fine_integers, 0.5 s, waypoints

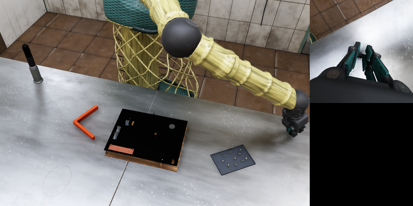R 838 -308 806, 21 36 -91, 86 -51 -1, 17. Base. Camera 759 -1252 1762, -37 58 -73, 85 53 0
83786,-30832,80596,-25007,-14165,-5381,1730,0,0,0

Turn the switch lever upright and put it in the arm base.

83649,-30919,80219,-24857,-14001,-5994,0,-8,0,-6
